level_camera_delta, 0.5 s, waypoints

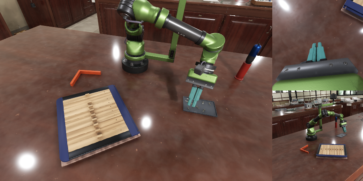R 224 399 391, -20 90 -39, -89 0 45, 6. Camera 508, 2 66 75, 100 -2 0

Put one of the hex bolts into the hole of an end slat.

R354498445452536536494
